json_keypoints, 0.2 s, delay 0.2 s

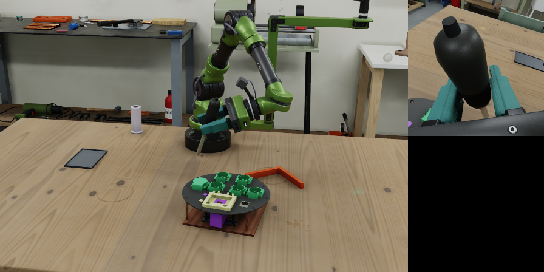R 410 47 988, 18 -93 -31, -89 -29 36, 36. Camera 1726 242 1466, -92 -14 -36, -15 99 1
{"arm": {"points": [388.4, 158.8, 1024.5, 435.1, 54.9, 977.5, 385.4, 38.5, 997.7]}}

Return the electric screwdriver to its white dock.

{"arm": {"points": [372.4, 66.4, 1034.2, 374.6, -45.5, 989.7, 355.4, -46.5, 995.8]}}
